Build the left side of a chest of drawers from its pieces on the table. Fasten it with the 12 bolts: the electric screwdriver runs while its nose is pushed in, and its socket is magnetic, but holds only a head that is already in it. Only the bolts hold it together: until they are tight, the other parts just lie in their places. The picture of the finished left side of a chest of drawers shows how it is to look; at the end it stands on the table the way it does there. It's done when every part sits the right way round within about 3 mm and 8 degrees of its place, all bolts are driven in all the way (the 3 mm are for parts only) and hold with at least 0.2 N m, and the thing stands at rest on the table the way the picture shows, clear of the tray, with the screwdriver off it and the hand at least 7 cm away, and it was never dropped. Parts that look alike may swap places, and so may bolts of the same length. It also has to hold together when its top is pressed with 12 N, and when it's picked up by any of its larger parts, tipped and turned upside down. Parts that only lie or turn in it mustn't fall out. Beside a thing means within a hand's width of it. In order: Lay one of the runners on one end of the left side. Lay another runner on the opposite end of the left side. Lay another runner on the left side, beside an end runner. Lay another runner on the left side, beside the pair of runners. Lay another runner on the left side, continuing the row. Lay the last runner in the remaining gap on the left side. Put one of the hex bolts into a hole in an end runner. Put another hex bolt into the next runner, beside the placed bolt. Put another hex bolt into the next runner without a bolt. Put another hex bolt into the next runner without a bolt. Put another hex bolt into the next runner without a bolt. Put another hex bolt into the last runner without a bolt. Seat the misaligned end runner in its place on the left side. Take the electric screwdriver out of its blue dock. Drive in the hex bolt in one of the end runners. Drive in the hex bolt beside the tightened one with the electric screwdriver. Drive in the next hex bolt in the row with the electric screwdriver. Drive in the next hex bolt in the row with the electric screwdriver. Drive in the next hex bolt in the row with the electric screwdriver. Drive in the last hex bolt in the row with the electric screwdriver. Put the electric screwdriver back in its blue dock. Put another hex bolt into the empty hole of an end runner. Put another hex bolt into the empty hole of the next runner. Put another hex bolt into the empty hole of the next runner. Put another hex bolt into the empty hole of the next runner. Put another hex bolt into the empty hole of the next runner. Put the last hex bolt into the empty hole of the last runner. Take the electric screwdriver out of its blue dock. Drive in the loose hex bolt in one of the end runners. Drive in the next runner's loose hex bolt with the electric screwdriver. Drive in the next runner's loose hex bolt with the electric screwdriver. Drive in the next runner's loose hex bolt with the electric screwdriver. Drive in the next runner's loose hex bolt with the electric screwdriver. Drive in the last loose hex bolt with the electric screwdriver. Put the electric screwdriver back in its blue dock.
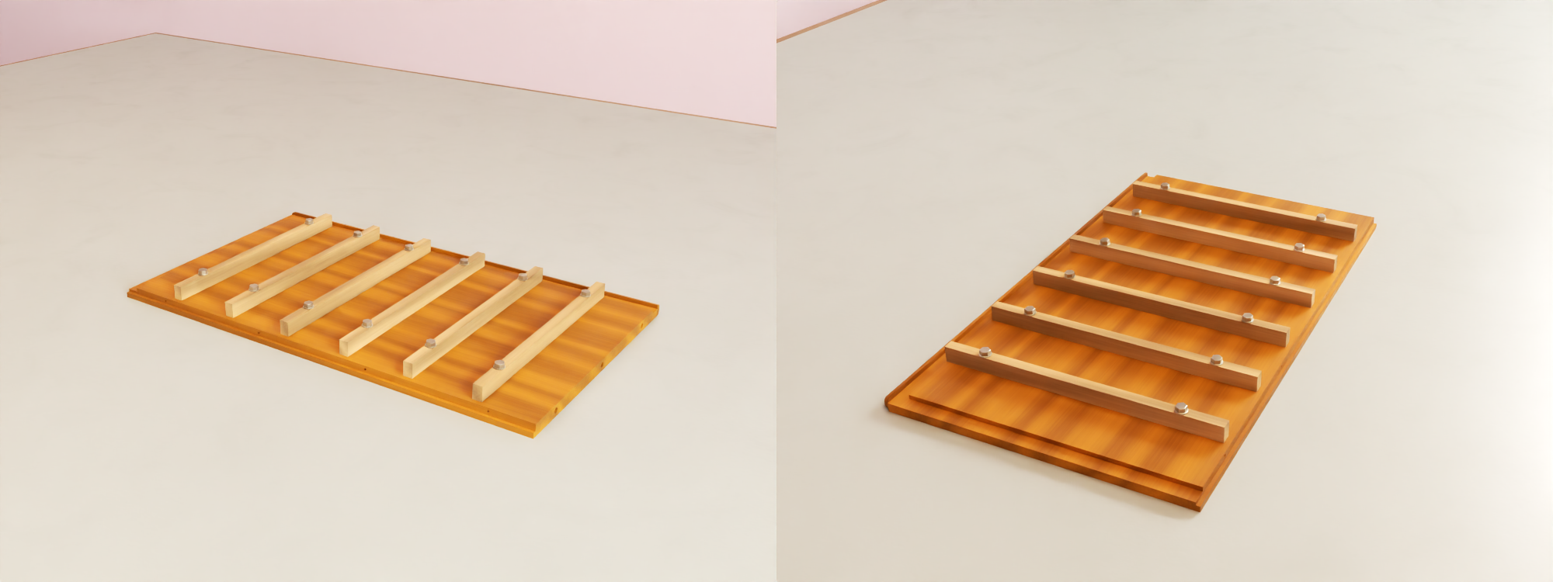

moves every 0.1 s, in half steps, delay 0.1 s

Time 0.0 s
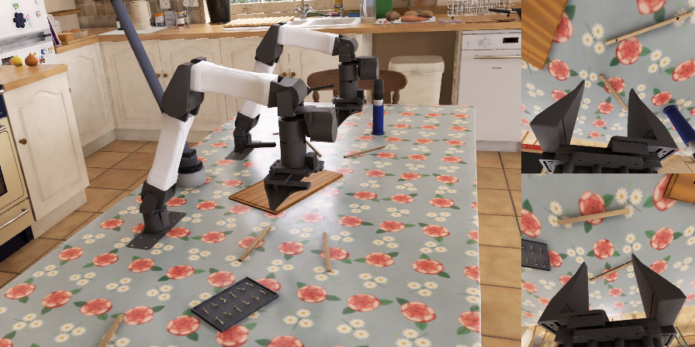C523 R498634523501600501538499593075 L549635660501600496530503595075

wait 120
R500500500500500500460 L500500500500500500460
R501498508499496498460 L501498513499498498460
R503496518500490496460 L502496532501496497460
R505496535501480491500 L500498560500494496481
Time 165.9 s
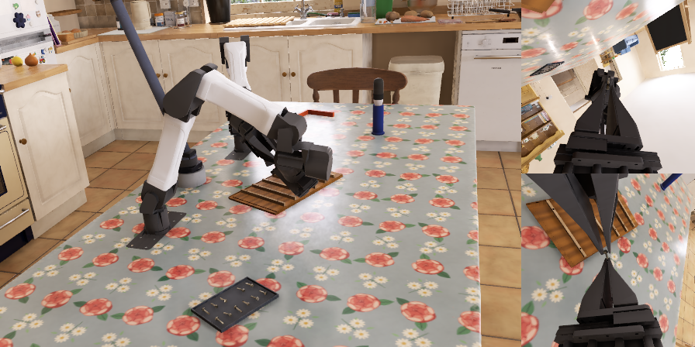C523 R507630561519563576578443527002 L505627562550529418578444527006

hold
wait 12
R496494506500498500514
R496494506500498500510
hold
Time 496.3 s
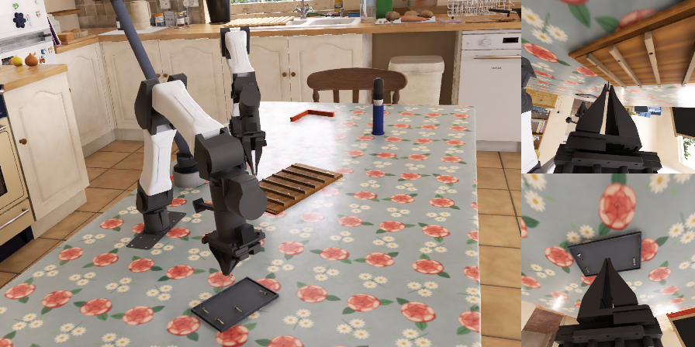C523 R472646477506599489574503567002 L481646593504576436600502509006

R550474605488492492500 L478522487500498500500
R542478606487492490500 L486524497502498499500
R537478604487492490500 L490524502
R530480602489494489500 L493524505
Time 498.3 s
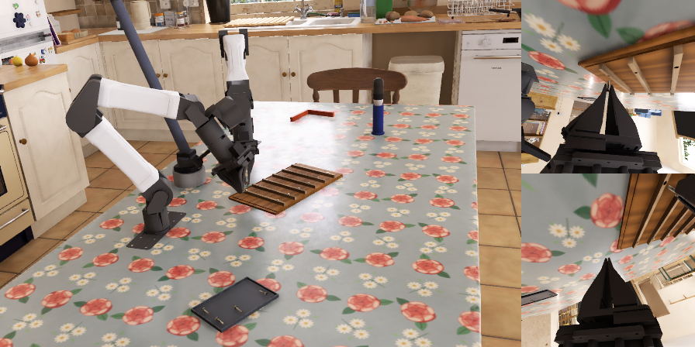C523 R473645564554584494548475584002 L477651592505577436600502509006

R476518531505496491500
R483514517504498494500
R490510508
R496506501
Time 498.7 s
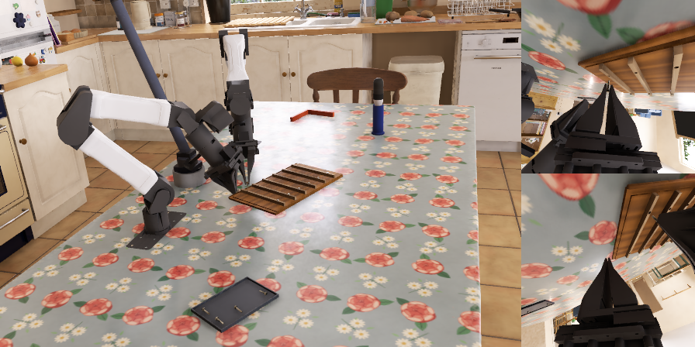C523 R470647568557582498545470584002 L477651592505577436600502509006

hold
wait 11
L497512503
L497514503
L497516503
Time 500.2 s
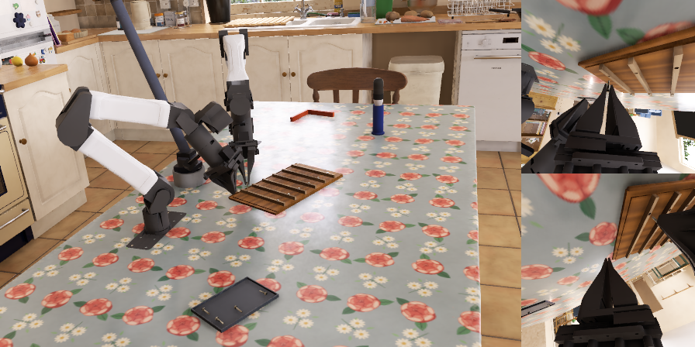C523 R469647568557582498545470584002 L477651592505577436600502509006

L496516501
L496514501
L496514501
hold
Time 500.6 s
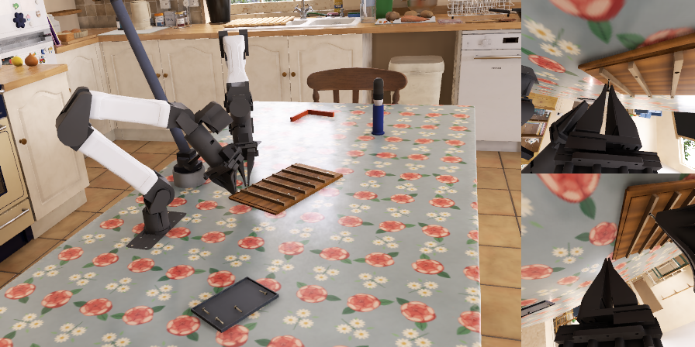C523 R469647568557582498545470584002 L477652592505577436600502509006

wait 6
L499512503
L499514503
L499514503
L498514501
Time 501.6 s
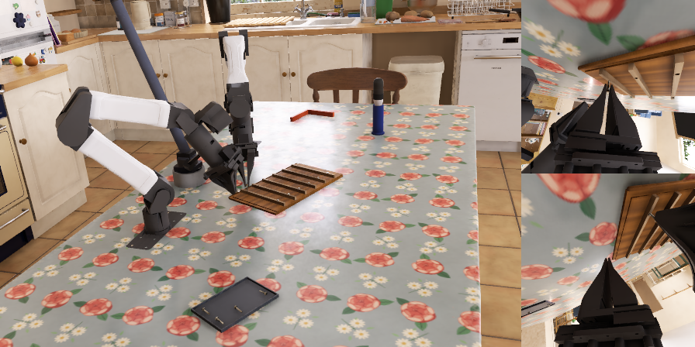C523 R469647568557582498545470584002 L477653592505577436600502509006

hold
hold
hold
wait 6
L499512503502500499503
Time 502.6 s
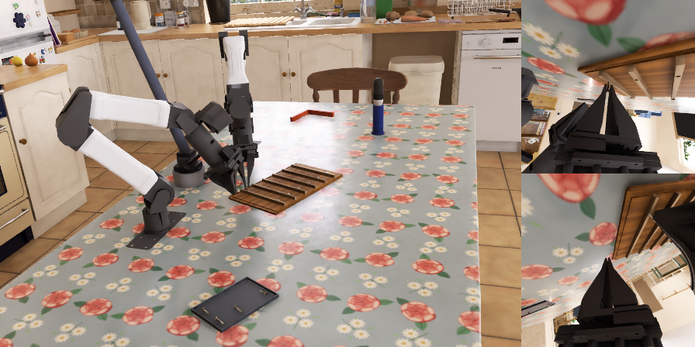C523 R469647568557582498545470584002 L477653592505576436600502509006

hold
hold
hold
L499508503
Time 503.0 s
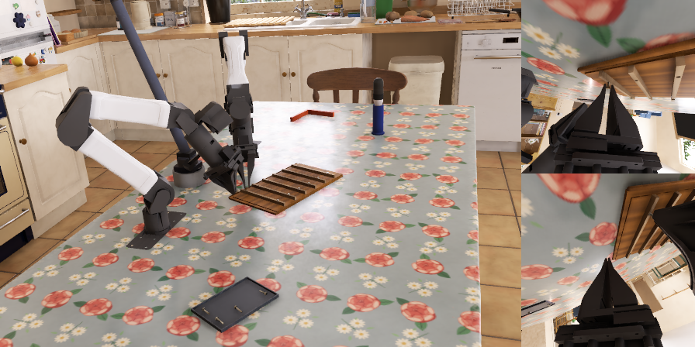C523 R469647568557582498545470584002 L477654592505577436600502509008

hold
L498500501500500500507
L499488496497500499500
L500476494
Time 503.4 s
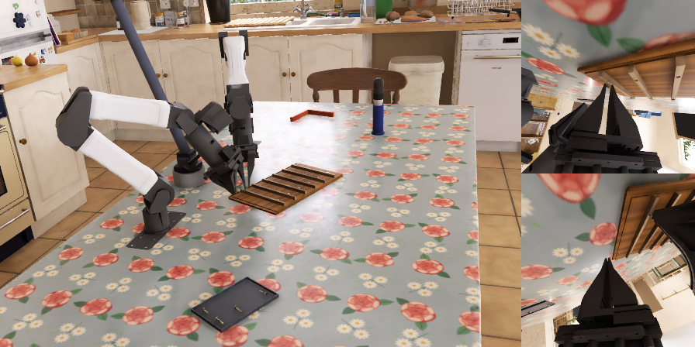C523 R469647568557582498545470584002 L477654592505577436600502509015

L500462496496500500500
L500450494
L500446494
L502456493
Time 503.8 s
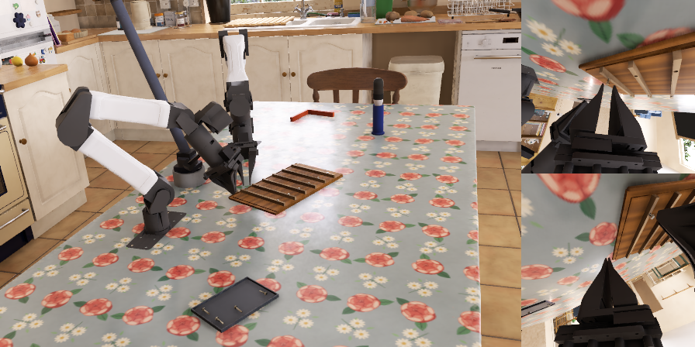C523 R469647568557582498545470584002 L477650592505577436600502509015

L499472496497500499500
hold
hold
L500486496
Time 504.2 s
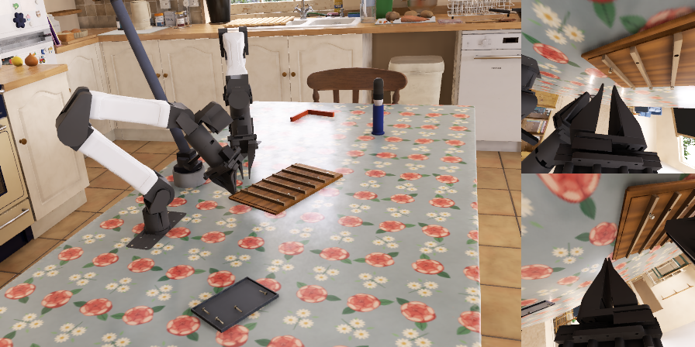C523 R469647568557582498545470584002 L477647592505576435600502509015

hold
hold
hold
hold
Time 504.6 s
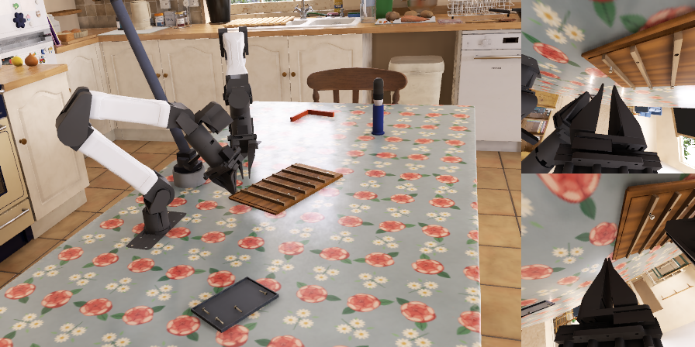C523 R469647568557582498545470584002 L477646592505576435600502509015

hold
hold
hold
hold
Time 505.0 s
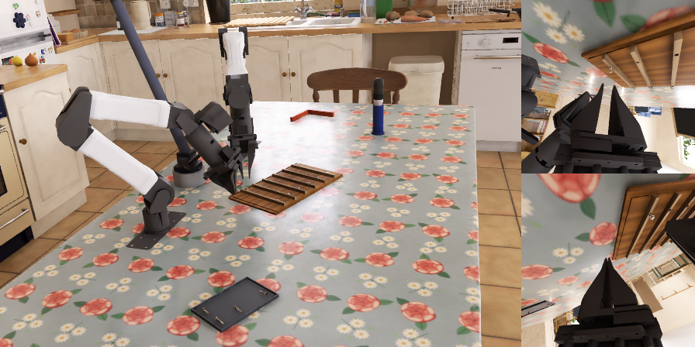C523 R469647568557582498545470584002 L477646592505576435600502509015

hold
R503500497500498500500 L500492496499502503497
R508496493501494504500 L501498491500506506507
R512490487504486509500 L500502485502512510500
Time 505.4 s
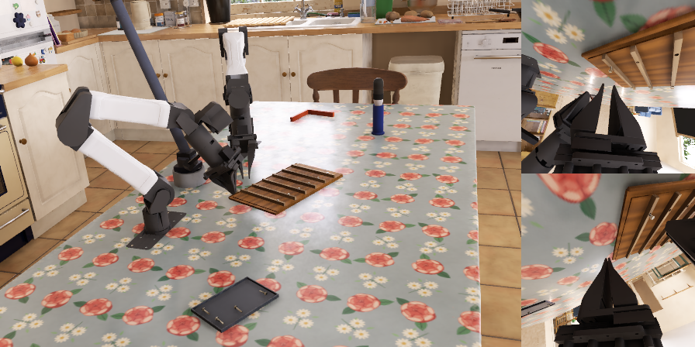C523 R469647568557582499544471585002 L476646592503576435600502508012

R517484483506478510500 L504504477502518516500
R518478486510470509500 L504502473502522521500
R517478493511464506500 L505496470499526524500
R515478500512460502500 L505492470496528527500
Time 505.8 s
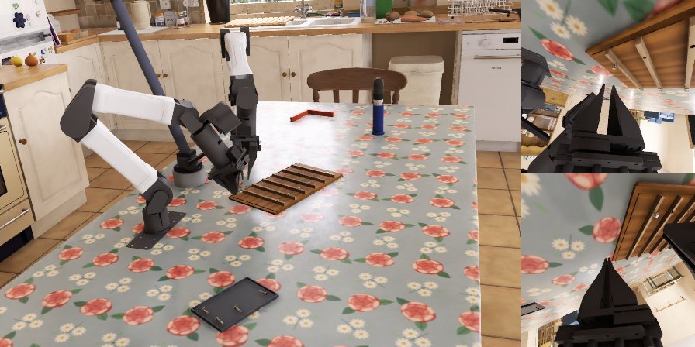C523 R471646565550586509533471590002 L476646587488576436599512496012

R517478504513460499500 L510488470492528529500
R517478504514460497500 L512484471489526528500
R519476503515460494500 L515482473488526529500
R520474503515462490500 L516480474485526527500
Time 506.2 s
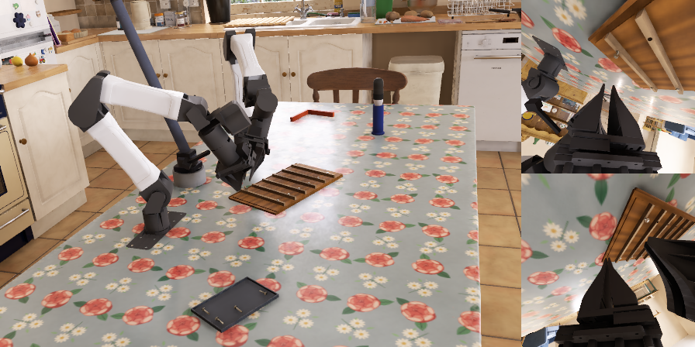C523 R473643566545585527509466593002 L478643582465568436594528478012

R524472501516462487500 L521478477483524528500
R527472498518464484500 L524474480481522529500
R530472495518466480500 L529470480479522528500
R532470494519468477500 L532466483477520528500
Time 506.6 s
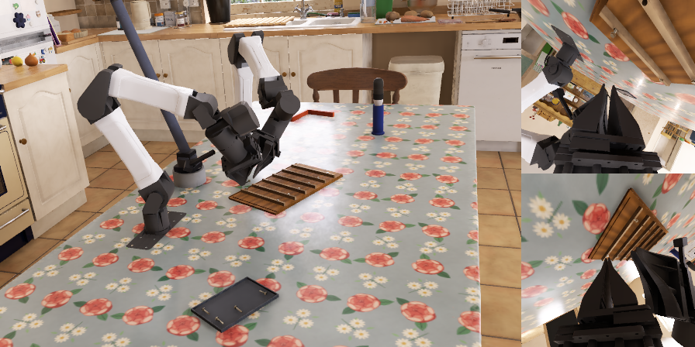C523 R477639565542579545484458589002 L482639579444553436583539460012

R534468493518470476500 L535464486472518528500
R535468497518470474500 L538464487472516528500
R533470502517470472500 L538464487474514525500
R528472511515470473500 L529468482478510520500
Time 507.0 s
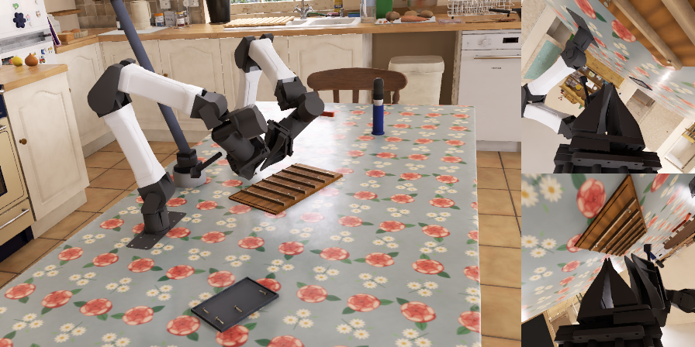C523 R482634565543567560460454579002 L488632576430532437570543444012

R521472520514470475500 L515476477484508513500
R518474523513472478500 L502484473488504509500
R516480518510478483500 L503488475
R511486513507486486500 L499492481
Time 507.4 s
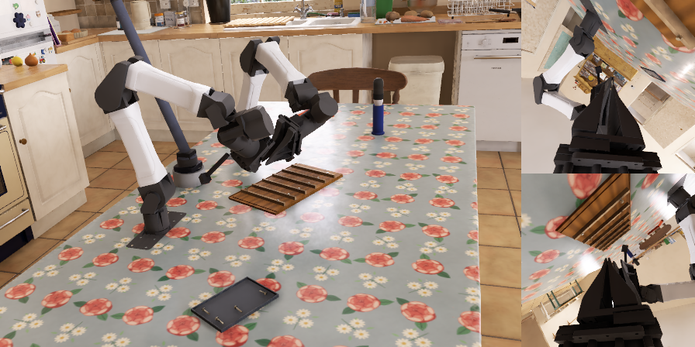C523 R486630567540557572440456567002 L490628573425521437565542437012

R508490510505490491500 L496498489
L494502491
R506492504 L494502491
hold
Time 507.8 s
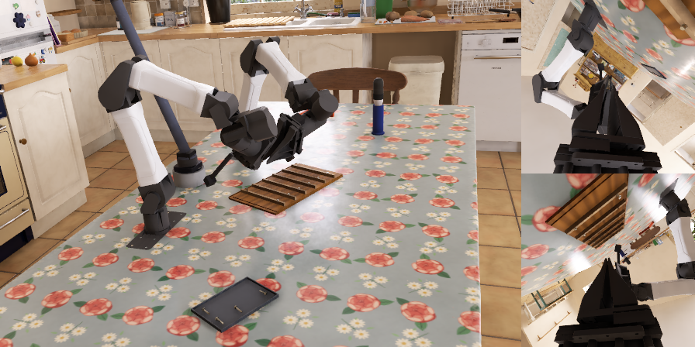C523 R486629568538554575436457563002 L491627572426521436565543438012

hold
hold
hold
hold
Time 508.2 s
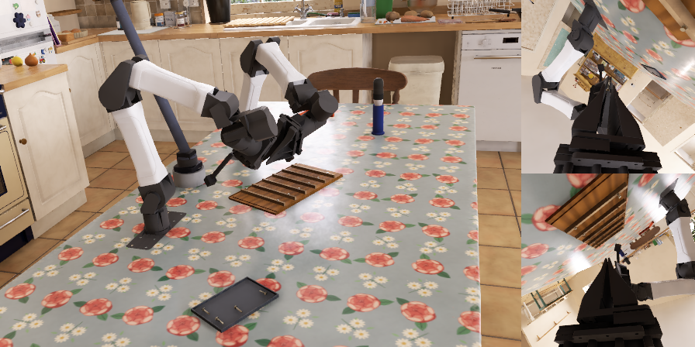C523 R487629568538554575435457563002 L491627572426521436565543438012

hold
hold
hold
hold
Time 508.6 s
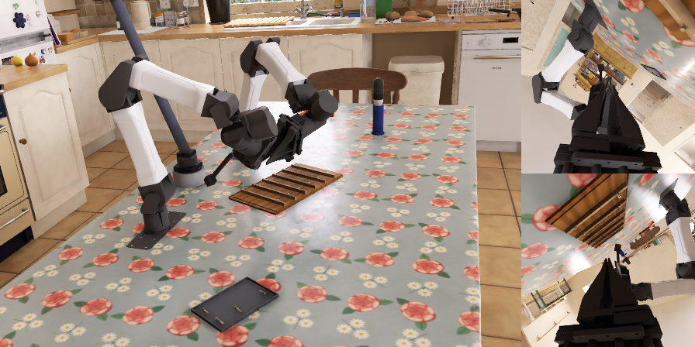C523 R487629568538554575435457563002 L491627572426521436565543438012

hold
L494500491
L496498489
L494498485
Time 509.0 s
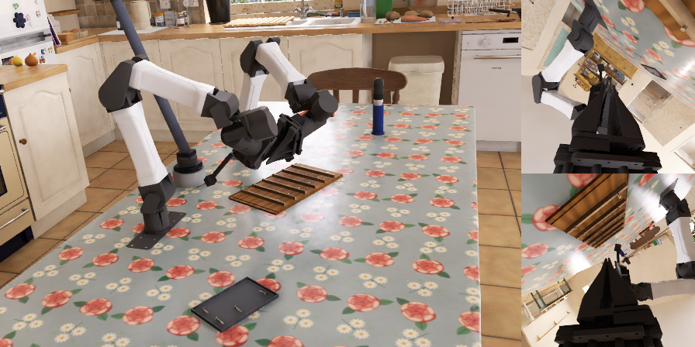C523 R487629568538554575435457563002 L490627572425521437565543438012

L493498483
L493500483
L493500483
L495500483
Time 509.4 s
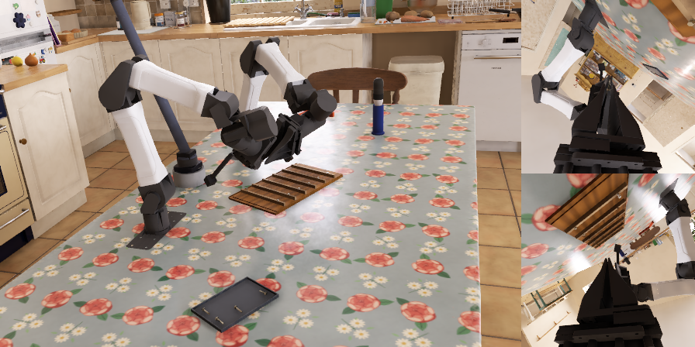C523 R487629568538554575435457563002 L489626570425520437564543437012

L495502483
hold
L498504490
hold
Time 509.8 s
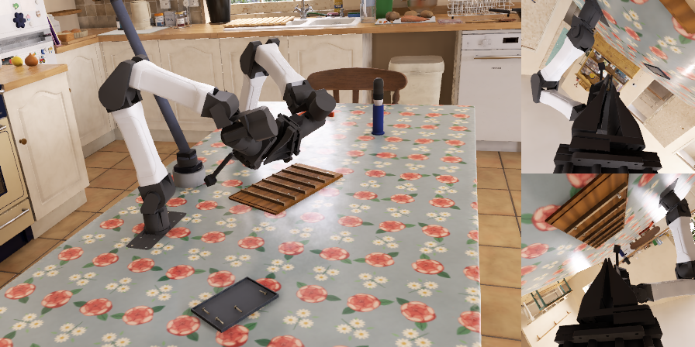C523 R487629568538554575435457563002 L489626569425520437564543437012

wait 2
L499504492499500498497
hold
L499504492499500498497
hold
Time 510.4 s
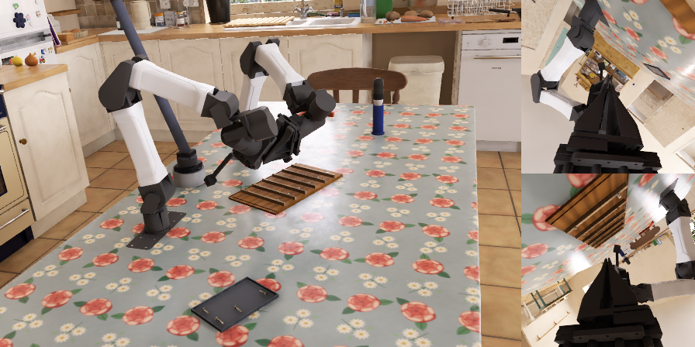C523 R486629568538554575435457563002 L489626568425520437564543437006

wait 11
R503496503501498497515
R503496503501498497510
hold
hold
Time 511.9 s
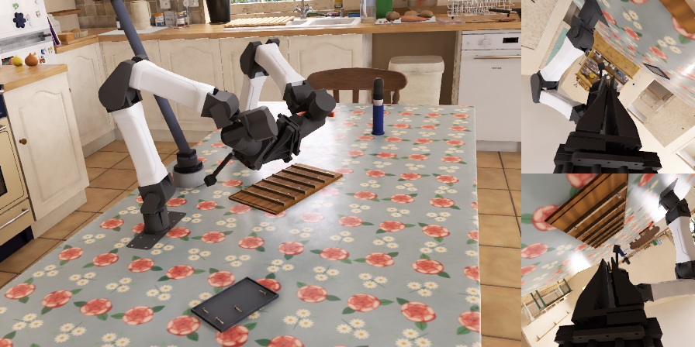C523 R486629568538554575435457563012 L489626568425520437564543437006

hold
L506500498501498497500
L516494507500492496500
L525496514503486492500
L536500520507478491500
R499494496 L544502524512472487500
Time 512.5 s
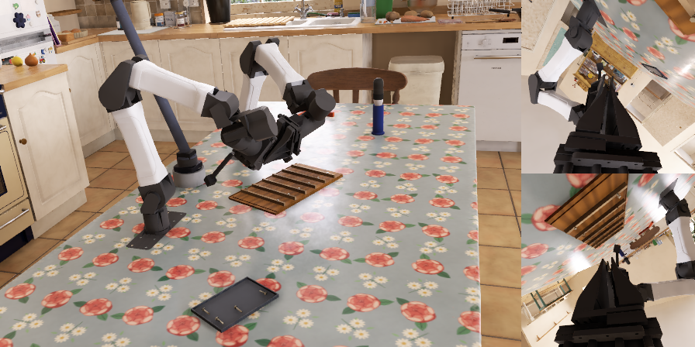C523 R486629568538554575435457563012 L490627570428523435568543440006

R494492485500500496500 L544506524513470484500
R481498479498502501500 L526510522516472481500
R471508475496506506500 L503516525518472480500
R463516487491506514500 L495522530521470477500
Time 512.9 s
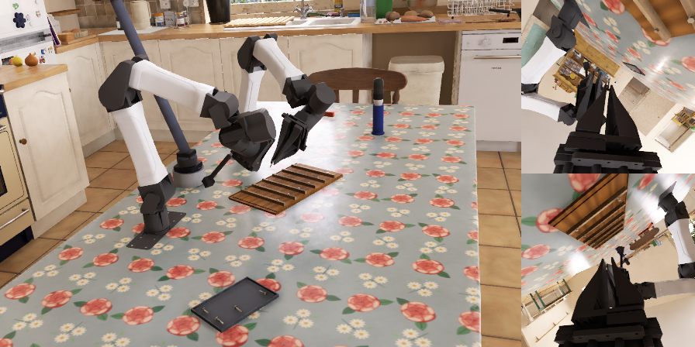C523 R484629566538555575436457564012 L497629573443535426581541458006

R460526501486508525500 L486524536522470474500
R461532511483512533500 L488524539522470474500
R464536517479516534500 L492524544520468475500
R470534516478520530500 L498524550518468474500
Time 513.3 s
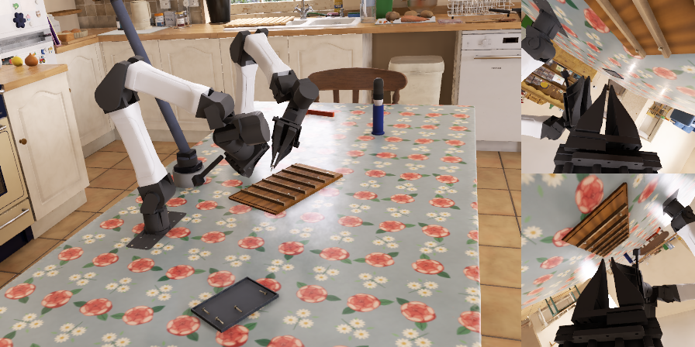C523 R478634566534566567448454572012 L495635580465553423592533481006

R476532516475522529500 L499524552515468473500
R481530512475526525500 L500522556513468473500
R483530511476528520500 L499520558513468473500
R485528510478532515500 L493516554510474477500
